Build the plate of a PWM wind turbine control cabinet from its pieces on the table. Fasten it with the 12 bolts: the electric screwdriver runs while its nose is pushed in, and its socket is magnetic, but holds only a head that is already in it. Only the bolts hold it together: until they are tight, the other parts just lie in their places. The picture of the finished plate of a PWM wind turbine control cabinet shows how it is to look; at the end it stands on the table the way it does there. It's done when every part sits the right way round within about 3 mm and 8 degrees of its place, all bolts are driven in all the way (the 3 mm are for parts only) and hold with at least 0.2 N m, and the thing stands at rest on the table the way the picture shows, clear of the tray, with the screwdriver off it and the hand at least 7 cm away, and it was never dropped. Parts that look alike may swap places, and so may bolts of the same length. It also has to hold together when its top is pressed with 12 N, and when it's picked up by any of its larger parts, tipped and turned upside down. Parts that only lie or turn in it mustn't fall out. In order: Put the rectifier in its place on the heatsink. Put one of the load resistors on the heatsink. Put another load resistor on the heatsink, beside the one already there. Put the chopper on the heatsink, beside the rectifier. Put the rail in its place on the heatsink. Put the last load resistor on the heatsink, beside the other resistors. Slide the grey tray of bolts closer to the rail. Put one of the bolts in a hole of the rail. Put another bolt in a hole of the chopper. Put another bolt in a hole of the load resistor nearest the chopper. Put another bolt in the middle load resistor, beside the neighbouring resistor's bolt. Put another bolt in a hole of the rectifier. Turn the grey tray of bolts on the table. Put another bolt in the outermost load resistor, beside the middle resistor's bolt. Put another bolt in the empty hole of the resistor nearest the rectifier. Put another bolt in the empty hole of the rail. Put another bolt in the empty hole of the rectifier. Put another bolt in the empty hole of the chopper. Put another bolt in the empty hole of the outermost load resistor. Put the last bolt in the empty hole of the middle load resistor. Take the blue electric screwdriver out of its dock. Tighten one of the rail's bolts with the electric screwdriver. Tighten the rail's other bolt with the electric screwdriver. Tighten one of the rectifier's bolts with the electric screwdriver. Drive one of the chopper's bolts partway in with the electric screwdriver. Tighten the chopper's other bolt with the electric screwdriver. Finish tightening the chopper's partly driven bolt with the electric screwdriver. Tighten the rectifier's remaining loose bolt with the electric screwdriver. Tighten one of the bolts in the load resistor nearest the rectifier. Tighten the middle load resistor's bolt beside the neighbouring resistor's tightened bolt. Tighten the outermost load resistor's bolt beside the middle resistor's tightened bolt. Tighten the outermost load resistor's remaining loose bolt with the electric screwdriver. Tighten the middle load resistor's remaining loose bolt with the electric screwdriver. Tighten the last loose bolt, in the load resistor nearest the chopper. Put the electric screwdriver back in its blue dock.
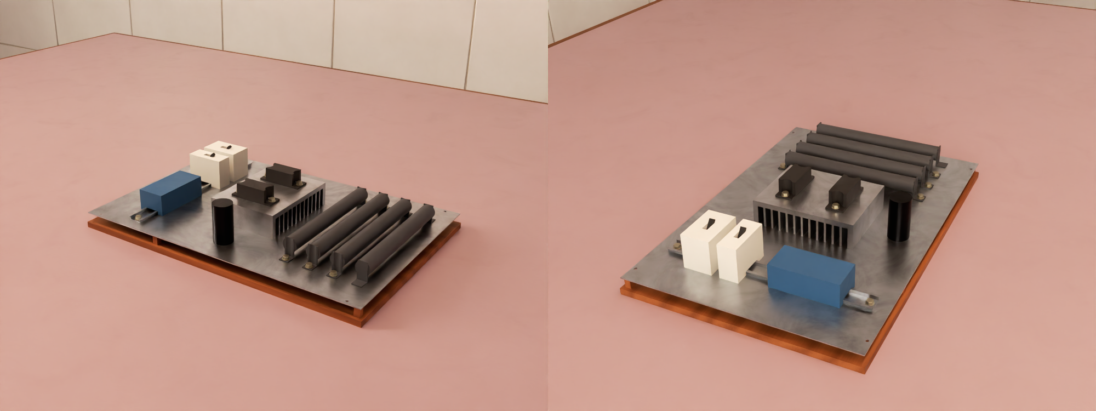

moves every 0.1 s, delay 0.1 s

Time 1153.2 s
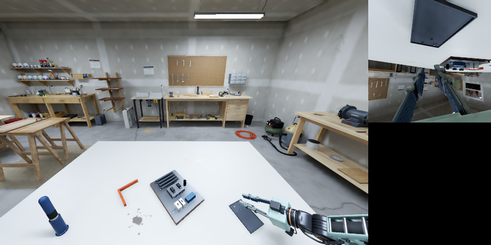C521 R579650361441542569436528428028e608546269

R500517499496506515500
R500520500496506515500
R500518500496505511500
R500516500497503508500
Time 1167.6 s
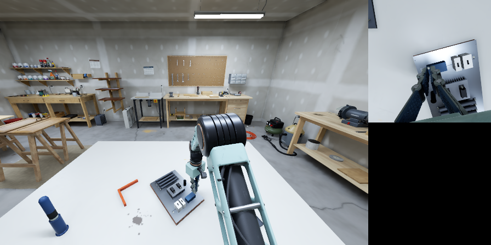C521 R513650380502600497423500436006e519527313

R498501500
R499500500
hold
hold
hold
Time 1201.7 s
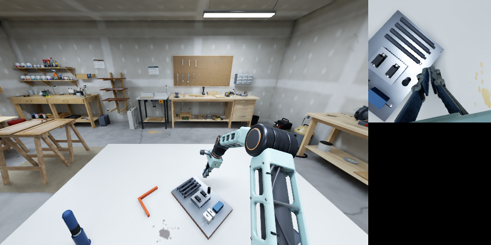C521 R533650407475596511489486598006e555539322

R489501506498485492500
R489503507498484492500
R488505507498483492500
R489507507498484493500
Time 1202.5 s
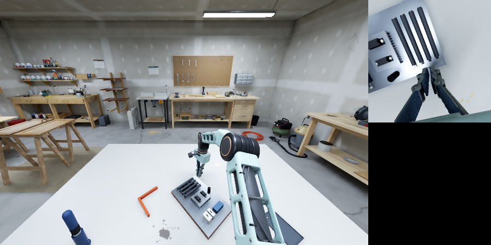C521 R523654413495600497442499582006e541552333

R497508502499496499500
R499506501500498499500
hold
hold
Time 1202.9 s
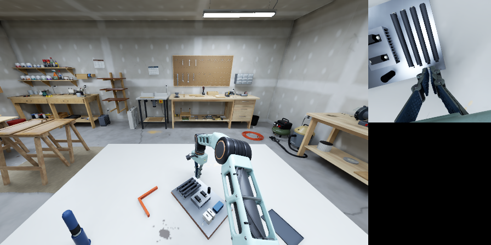C521 R521658414498600496437502577006e538556336

hold
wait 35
R499501500
R499503499
R498505499500500501500
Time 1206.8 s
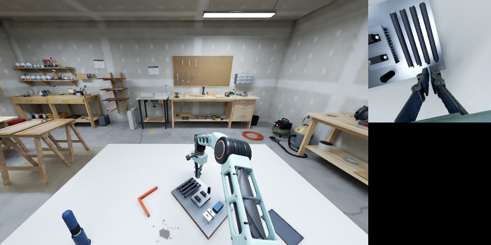C521 R521658414498600496436502577006e538556336

R498507498
R498508498
R498508498
R499506499
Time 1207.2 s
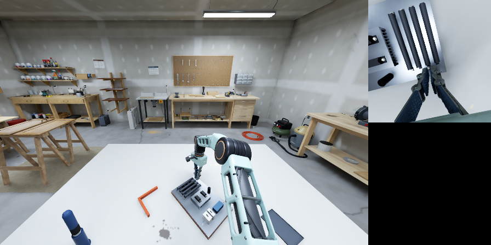C521 R520661413498600496436501577006e538557336

hold
R500501500
hold
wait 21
R500501501500500501500
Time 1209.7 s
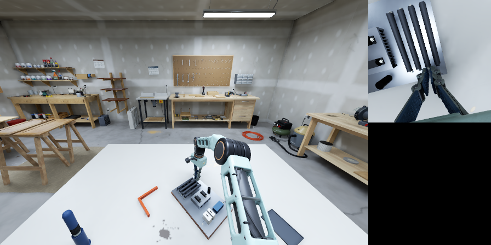C521 R520663413498600496436501577006e538557336

hold
R500501500
R500501500
R500501500
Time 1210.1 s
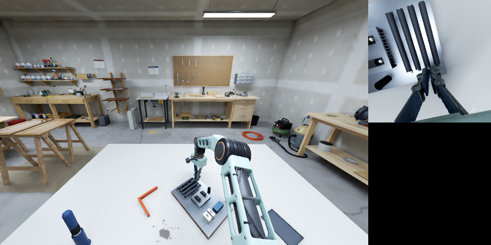C521 R520663413497600496436501577006e539558337

R500501500
R500501500
R500501500
R500501500
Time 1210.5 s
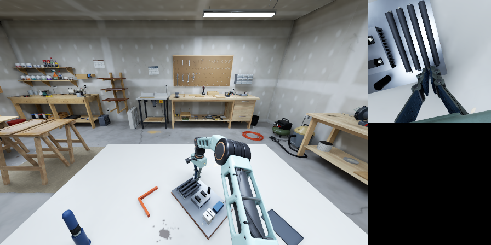C521 R520664413497600496436501577006e539558337

R500501500
R500501500
R500501500
R500501500
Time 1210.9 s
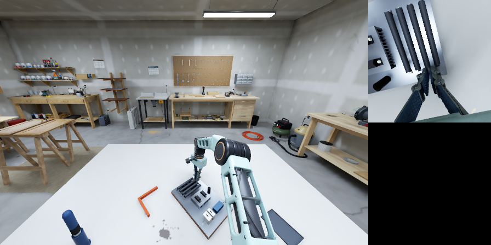C521 R520664413497600496436501577006e539558337

R500501500
R500501500
R499501500
R499501500
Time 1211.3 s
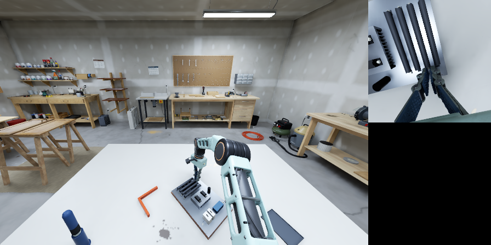C521 R520665413497600496436501577006e539558337

R500501500
R500502500
hold
R500500500
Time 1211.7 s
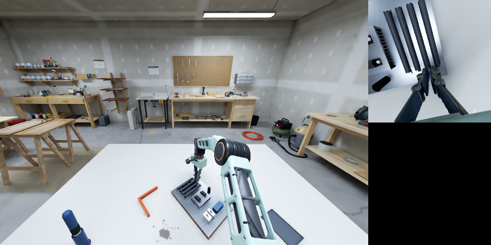C521 R520665413497600496436501577006e539558337

hold
hold
hold
hold
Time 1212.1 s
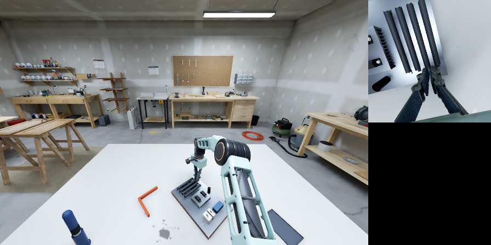C521 R520665413497600496436501577006e539558337

hold
hold
hold
hold
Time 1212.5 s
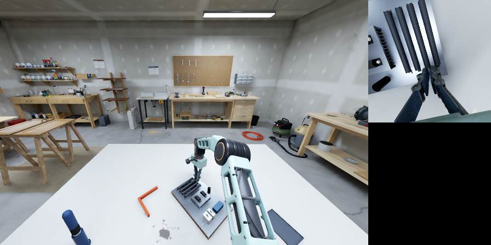C521 R520665413497600496436501577006e539558337

R499501501501500500500
R499502501
R499503501501500499500
hold
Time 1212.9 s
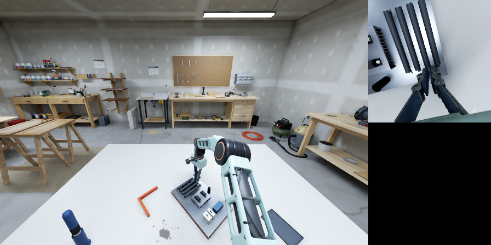C521 R520665413497600497436500577006e539558337

R499502501
R499502500
R500502500
hold
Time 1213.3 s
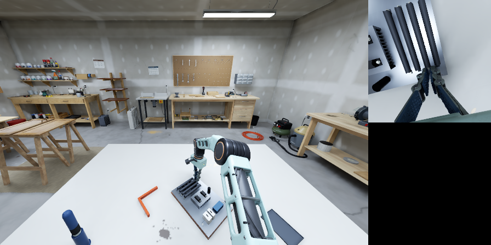C521 R520665413498600497436501577006e538558337

R501502501
R500502502
hold
R499502502
R499502501
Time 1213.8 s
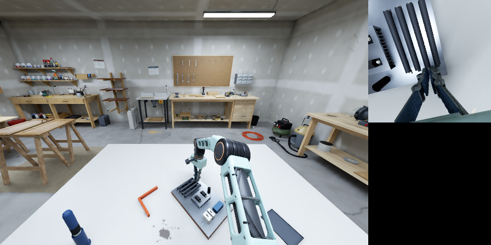C521 R520665413498600497436501577006e538558337

hold
R500501501
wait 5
Re505500500
hold
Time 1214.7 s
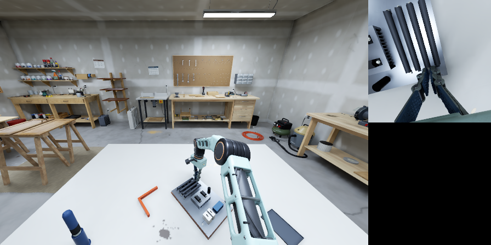C521 R520665413498600497436501577006e538558337

R500502501501500501503
hold
R500501500500500500504
hold
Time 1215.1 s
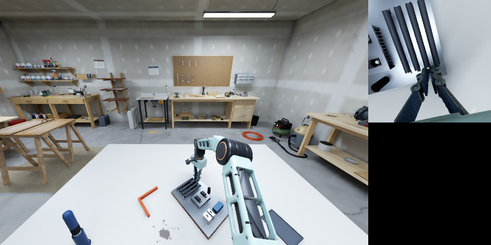C521 R520665414497600498436499577011e540558337

hold
hold
hold
hold
hold
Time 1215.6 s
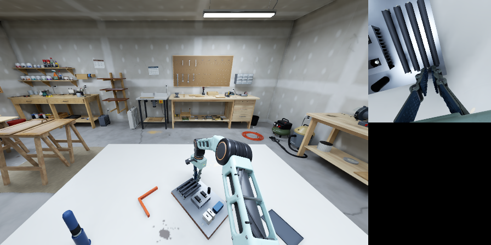C521 R520665414497600498436500577013e540558337

hold
hold
hold
hold
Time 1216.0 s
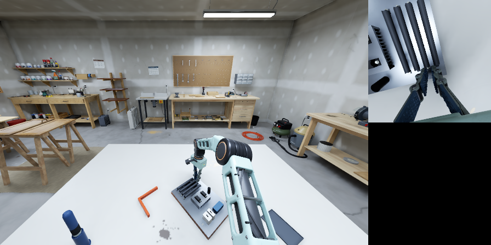C521 R520665414497600498436500577013e540558337

hold
hold
R500500499
R501499499
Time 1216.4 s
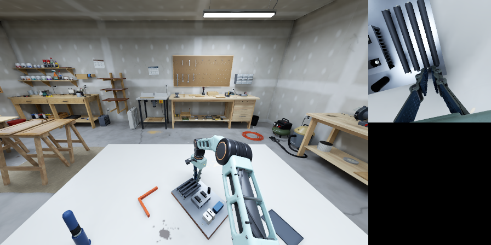C521 R520665414497600498436500577013e540558337

R501496500
R501492501
R502488500
R504485499500501500487
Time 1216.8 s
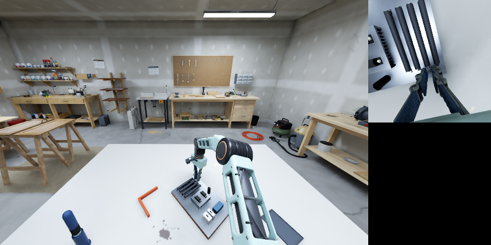C521 R520664414497600498436500577013e540557336

R509483495500502500500
R516480491500503500500
R524481485499506500500
R529484480499508499500
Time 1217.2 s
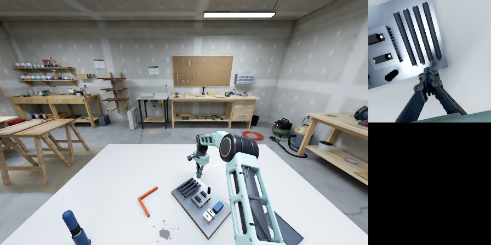C521 R525656411497600498439500579000e543551333

R535489476500509499500
R539493472500510499500
R542497471499511500500
R542499471499511500500
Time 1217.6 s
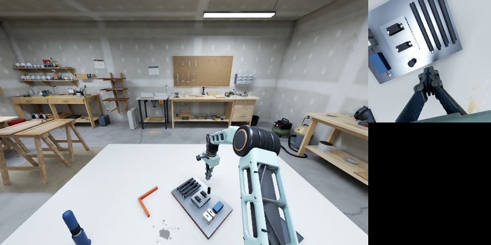C521 R539651401498600499450500587000e550540324

R542500471499510499500
R539499472499510499500
R541500471499511499500
R542500472500510499500
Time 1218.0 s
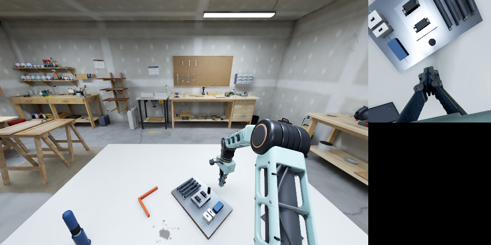C521 R558650389498600498465501594000e557532315

R542500472500510499500
R540499472499511500500
R540500471499511500500
R540500472500510499500
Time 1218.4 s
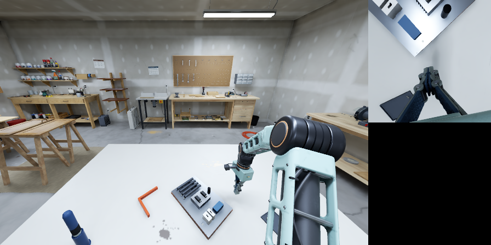C521 R579650375499600499483501599000e565527306

R539503473500510499500
R538506474499510499500
R535513476499509499500
R531519478500508499500
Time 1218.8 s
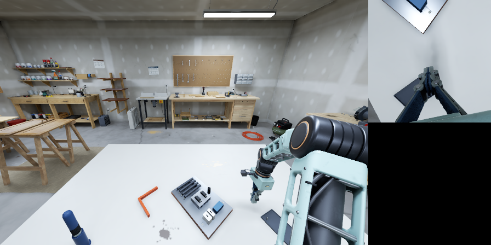C521 R595652364500600499496501600000e569526301

R525521482500506499500
R519521486500505500500
R512517491500503500500
R506511496500502499500
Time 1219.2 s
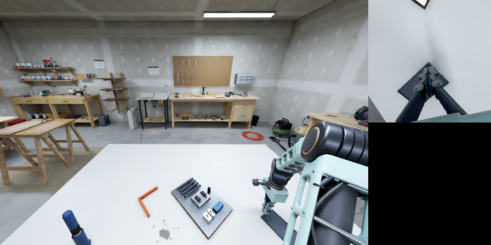C521 R606661356500600499507501600000e576530301

R502505499
hold
R500500500
hold
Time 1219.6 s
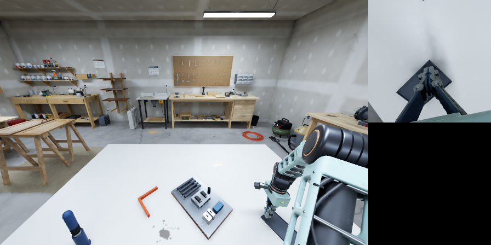C521 R608664355500600499508501600000e577531302

R500500500
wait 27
R500501500
R500503500
R500505500
R500507501
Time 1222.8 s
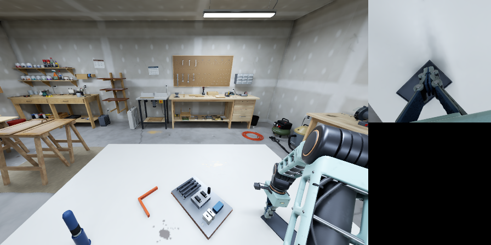C521 R608664355501600499508501600000e577531302

R499507500
R500506500
R500503500
hold
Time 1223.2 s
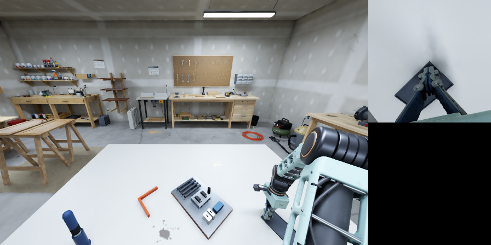C521 R608667355500600499508501600000e578533303

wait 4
R500501500
hold
R500501500
R500502500
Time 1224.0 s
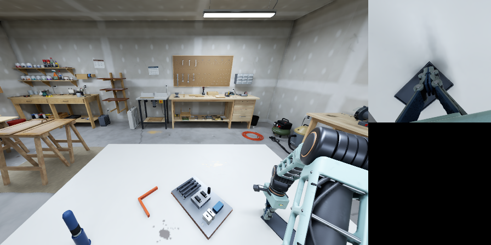C521 R608668355501600499508501600000e578533304

hold
R500502500
R502502500
R504502499
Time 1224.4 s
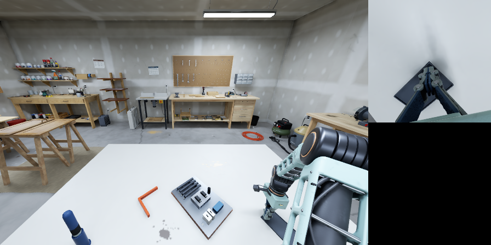C521 R608668355501600499508501600000e578533304

R506502499
R506502499
R507502499
R508502499
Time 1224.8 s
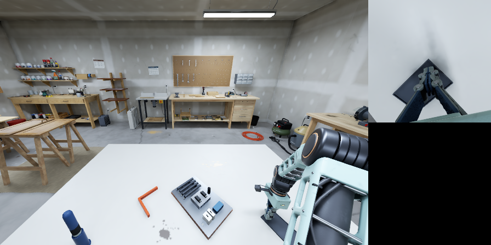C521 R610668355501600499508501600000e579534303

R507502499
R506501499
R506501499
R505502499
